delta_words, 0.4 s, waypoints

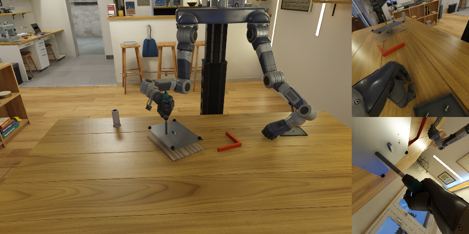R -60 475 987, -6 11 -99, 98 21 -3, 0, tips 35 64 103, 20 37 69, 6 36 69, -9 32 65, -21 30 63. L 496 678 1124, -3 91 41, 100 1 6, 2, tips 17 -35 107, 18 -59 108, 6 -43 74, -10 -40 66, -21 -39 59. Base. Camera 677, -1 44 90, 100 2 0

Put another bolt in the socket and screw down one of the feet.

R left 1 down 1 away 1 tipaway 0t499502499i501506488m500506487r499510485l499511483 L down 7 tipaway 0 close 1t500500500i500500500m500500500r500499499l500500500 B500500500
